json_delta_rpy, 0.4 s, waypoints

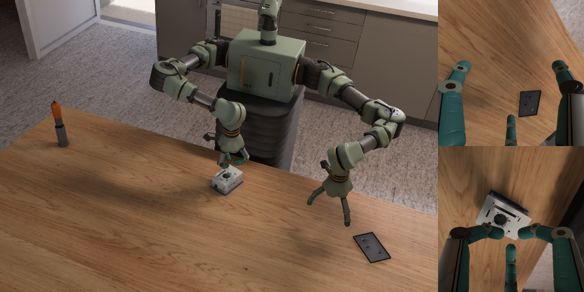R 416 15 91, -6 2 -100, -95 32 6, 26, tips 0 -21 132, 18 10 132, -18 10 132. L 476 417 104, -19 7 -98, -93 30 20, 142, tips 0 83 147, 71 -41 147, -71 -41 147. Base. Camera 1618 416 1158, -74 -28 -61, -38 92 4

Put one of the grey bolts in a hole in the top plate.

{"right": {"position": {"x": -0.1, "y": 0.3, "z": 10.9}, "thumb": {"thumb_x": 0.0, "thumb_y": 0.7, "thumb_z": 0.1}, "index": {"index_x": 0.2, "index_y": 0.0, "index_z": -0.1}, "middle": {"middle_x": -0.2, "middle_y": 0.0, "middle_z": -0.1}}, "left": {"position": {"x": -0.1, "y": -0.4, "z": 0.2}, "rotation": {"roll": -0.2, "pitch": -0.1, "yaw": 0.4}, "thumb": {"thumb_x": 0.0, "thumb_y": -1.1, "thumb_z": 0.1}, "index": {"index_x": 0.5, "index_y": -0.1, "index_z": -0.2}, "middle": {"middle_x": -0.3, "middle_y": 0.0, "middle_z": -0.2}}, "base": {"forward": -0.1, "left": 0.0, "turn_left": 0.0}}
